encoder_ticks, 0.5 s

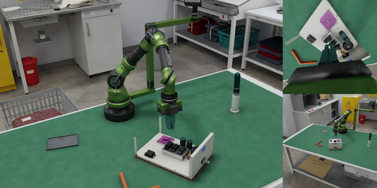R joints -56 40 -69 98 18 79 -40, 431 56 145, 6 0 -100, 11 99 1, 5. Camera 1417 -569 905, -79 40 -46, 47 88 -4
1413,2499,1267,3169,2256,2947,1598,5

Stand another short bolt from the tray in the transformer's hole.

1449,2505,1372,3111,2324,2838,1467,6
